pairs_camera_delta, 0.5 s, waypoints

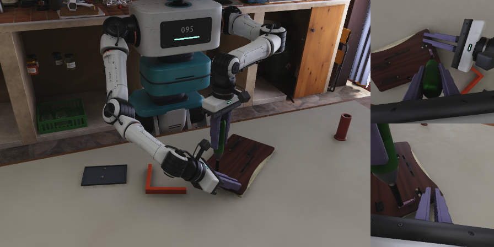R 160 197 1112, 73 33 60, 42 48 -77, 9. L 106 59 1087, -2 86 52, -71 35 -61, 32. Base. Camera 774, 2 -85 -52

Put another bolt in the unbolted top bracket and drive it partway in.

R: position x=+0 y=+2 z=+1 rotation rx=+0.0 ry=-0.1 rz=+0.2 grip=+1 | L: position x=+0 y=+1 z=+1 rotation rx=+0.2 ry=+0.1 rz=+0.1 grip=-32 | base forward=+0 left=+0 turn_left=+0.0
